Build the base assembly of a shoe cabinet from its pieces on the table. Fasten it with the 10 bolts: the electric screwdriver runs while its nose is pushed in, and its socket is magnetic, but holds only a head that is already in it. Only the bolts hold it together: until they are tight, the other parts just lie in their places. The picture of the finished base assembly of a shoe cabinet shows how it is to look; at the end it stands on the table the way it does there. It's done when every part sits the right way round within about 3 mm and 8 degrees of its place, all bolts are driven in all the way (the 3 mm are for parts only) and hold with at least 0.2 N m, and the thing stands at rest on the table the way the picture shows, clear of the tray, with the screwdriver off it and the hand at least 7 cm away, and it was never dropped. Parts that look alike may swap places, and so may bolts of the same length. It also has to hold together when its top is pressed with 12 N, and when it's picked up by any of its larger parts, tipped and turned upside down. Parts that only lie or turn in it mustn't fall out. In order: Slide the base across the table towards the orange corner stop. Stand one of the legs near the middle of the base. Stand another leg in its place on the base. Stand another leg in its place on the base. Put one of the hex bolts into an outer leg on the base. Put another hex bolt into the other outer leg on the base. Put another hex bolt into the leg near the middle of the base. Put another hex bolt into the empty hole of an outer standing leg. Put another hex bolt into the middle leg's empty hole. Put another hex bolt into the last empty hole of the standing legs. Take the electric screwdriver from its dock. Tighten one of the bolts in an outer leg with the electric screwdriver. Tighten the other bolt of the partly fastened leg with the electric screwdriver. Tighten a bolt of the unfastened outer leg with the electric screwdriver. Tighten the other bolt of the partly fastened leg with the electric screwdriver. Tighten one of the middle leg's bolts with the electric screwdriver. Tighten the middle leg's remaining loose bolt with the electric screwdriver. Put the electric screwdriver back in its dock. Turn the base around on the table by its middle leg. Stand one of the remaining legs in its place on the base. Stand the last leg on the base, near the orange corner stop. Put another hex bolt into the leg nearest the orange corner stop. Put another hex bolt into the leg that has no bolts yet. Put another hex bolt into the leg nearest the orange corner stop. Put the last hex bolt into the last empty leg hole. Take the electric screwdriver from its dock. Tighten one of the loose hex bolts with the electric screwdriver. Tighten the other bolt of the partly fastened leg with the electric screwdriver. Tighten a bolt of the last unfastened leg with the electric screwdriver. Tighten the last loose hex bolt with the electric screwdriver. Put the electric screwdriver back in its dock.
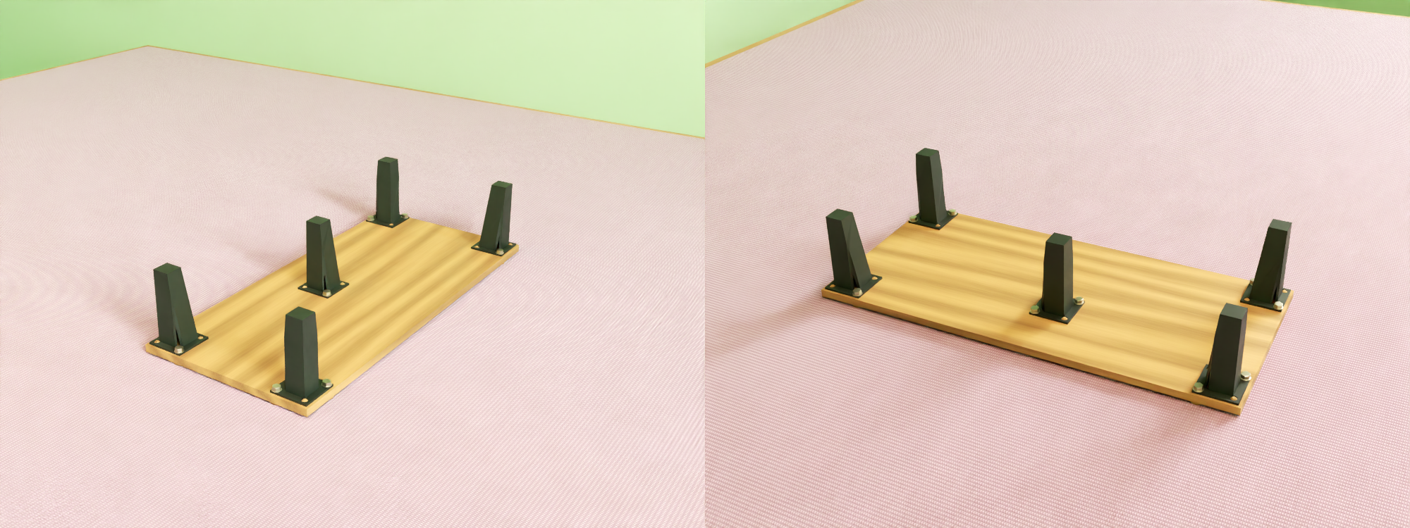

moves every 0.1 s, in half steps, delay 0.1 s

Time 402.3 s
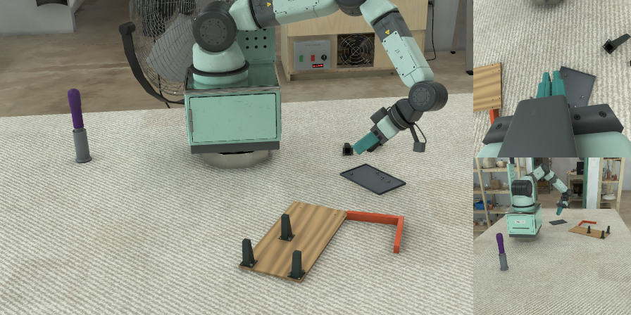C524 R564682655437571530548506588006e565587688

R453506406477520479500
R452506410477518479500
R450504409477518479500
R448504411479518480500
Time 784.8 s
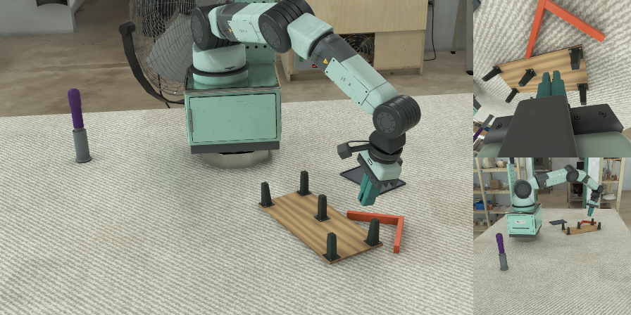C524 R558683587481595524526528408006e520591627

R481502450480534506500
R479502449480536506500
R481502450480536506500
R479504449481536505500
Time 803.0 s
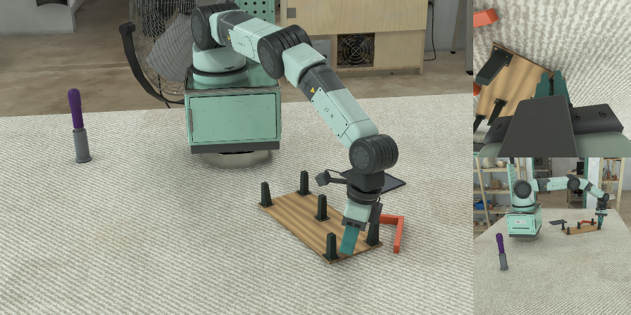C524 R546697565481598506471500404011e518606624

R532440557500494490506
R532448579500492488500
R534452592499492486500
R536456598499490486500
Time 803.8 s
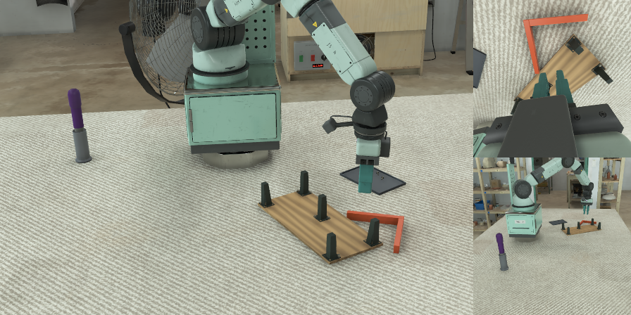C524 R560678597498600502482502402017e516567636

R541480607499488484500
R540488609499488482500
R535496606499488482500
R535508606499488482500
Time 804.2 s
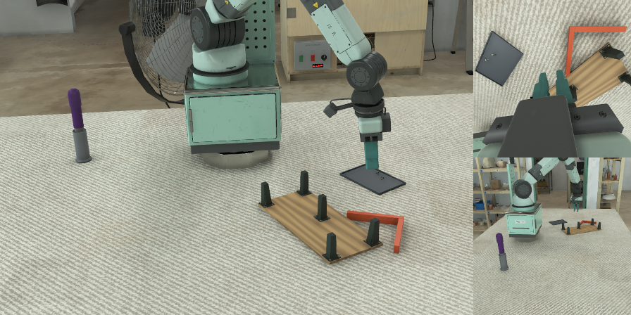C524 R568675619511599502490503401017e516555644

R537516605499488482500
R539526605499488482500
R538532603499490482500
R533542604499488482500
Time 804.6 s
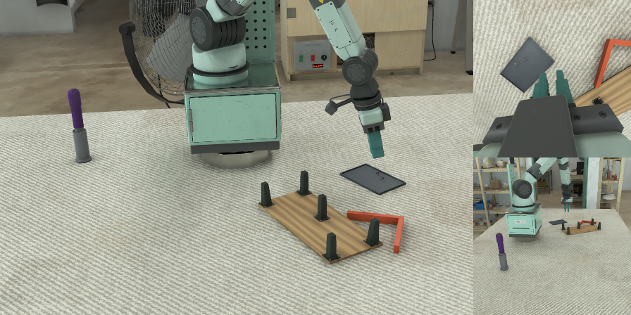C524 R576679641523597502499502400017e520552650

R531550597497490481500
R527556584499490484500
R523560572498492487500
R514556545500494492500
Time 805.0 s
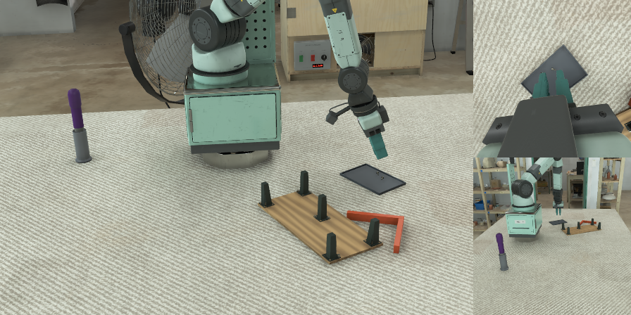C524 R582689659534594503506501400017e533556658

R507550526
R503536507500500498500
R502524502
R500512498
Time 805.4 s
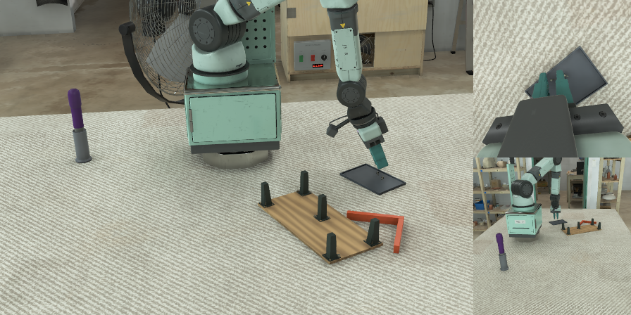C524 R583698664537593503507500400017e542564660

hold
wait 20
R500500500500500498500
R502504502499500494500
R502510502500502492500
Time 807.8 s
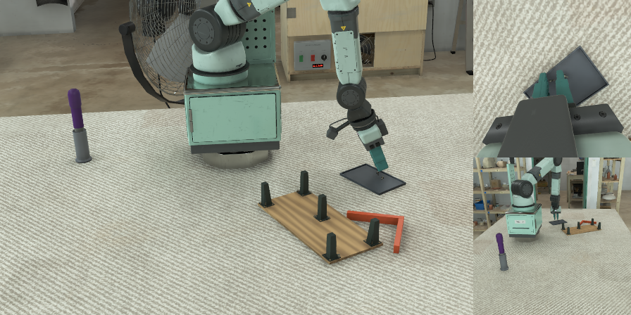C524 R583699664537593503507500400017e543565660

R499512504500504490500
R500510502502504490500
R502508502502502490500
R502510502501502492500
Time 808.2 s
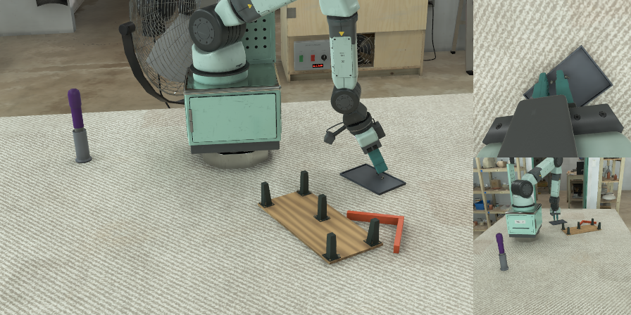C524 R583701664543590502505500400017e544568658

R499510504
R498510502
R498510500
R500508498
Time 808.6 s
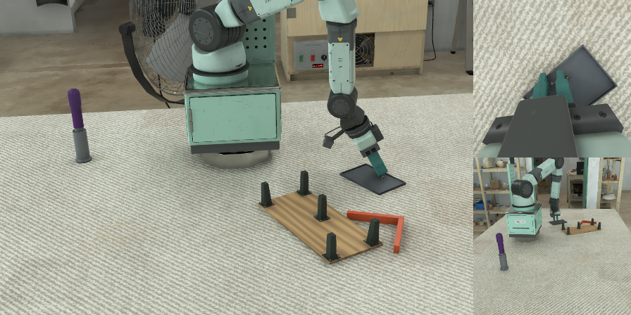C524 R583703665546589502505500400017e544571657

R500500500
hold
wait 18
R502500498
R504500499498500500497
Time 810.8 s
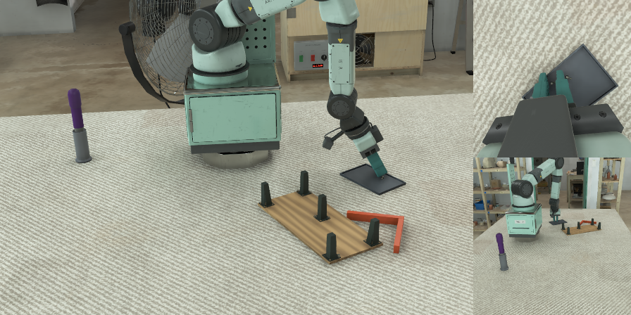C524 R583703665546589502505500400017e544571657

hold
hold
R500500500
R500500500500500500497
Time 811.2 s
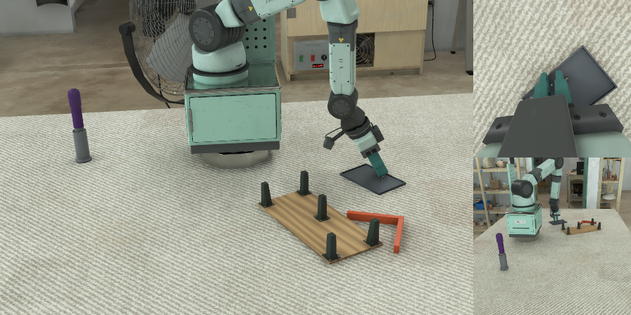C524 R584703665546589502505499400014e545571658

hold
R500500500500500500497
hold
hold
hold
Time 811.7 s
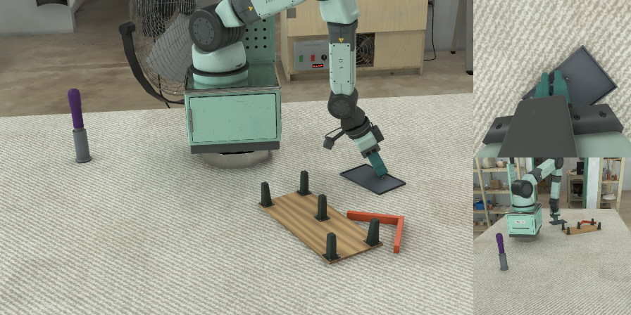C524 R584703665546589502505499400011e545571658

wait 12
R500494500
R500488500
R500482500500498500500
R496482499502496500500
R488488498500492500500
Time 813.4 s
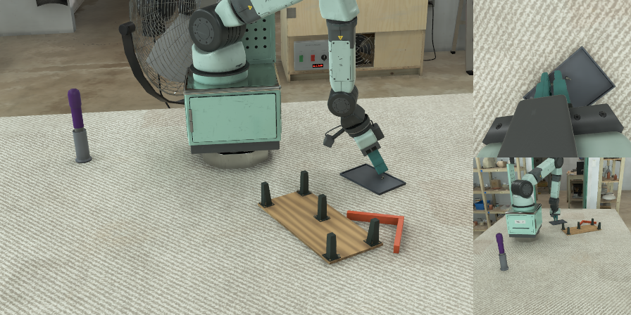C524 R584701665546589502505499400011e544569658

R482498497500488500500
R486508497
R494514499
R500512500500498500500
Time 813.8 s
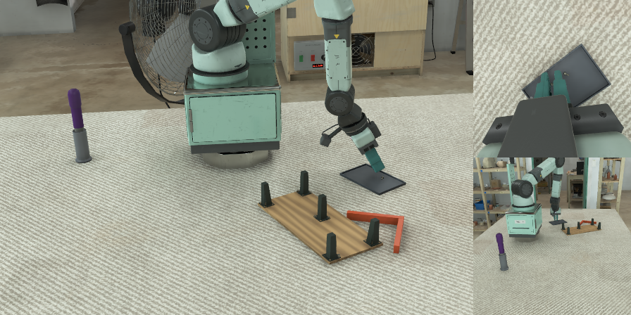C524 R581700664546589505511500401011e541568655

R500508500
hold
R500502500
hold
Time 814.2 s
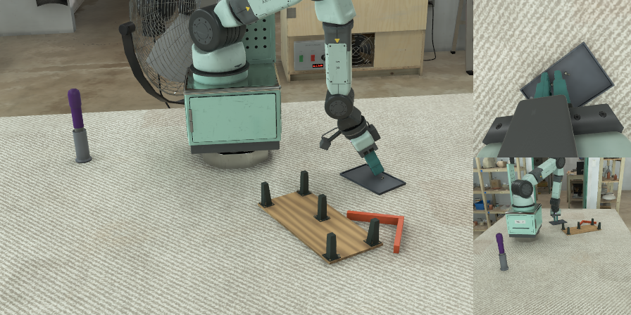C524 R581702664546589505512500401011e542570654

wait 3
R500502500
hold
R500504500
R500506500
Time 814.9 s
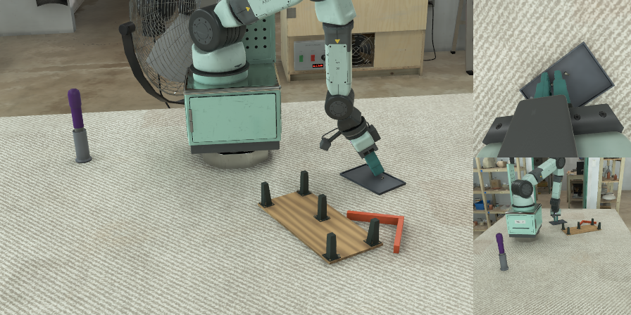C524 R581703664546589505512500401011e542570654

R500506502
R500506502500500500506
R500500500
hold
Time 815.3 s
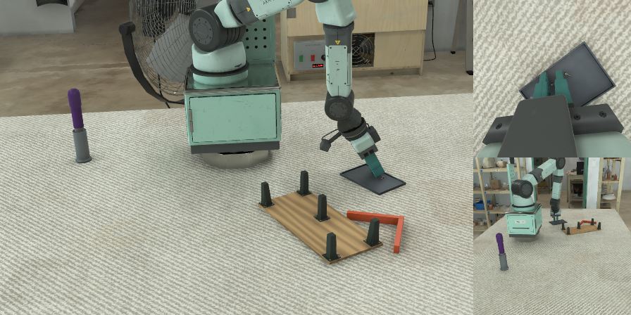C524 R581703664546588505512499401017e542571654

R500500500
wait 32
R500498500
R500488500
R500474498
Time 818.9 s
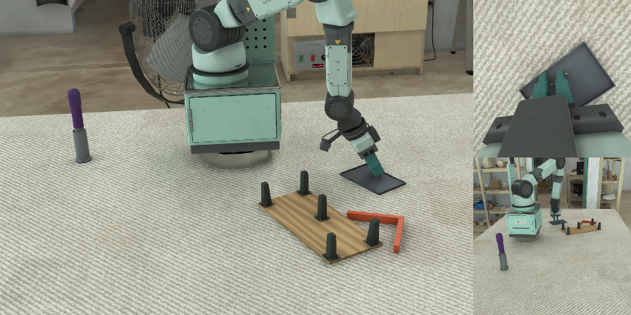C524 R581703664546589505512500401017e542571654

R501456496500504498500
R503448496499510494500
R504460499498520489500
R504480499497528485500
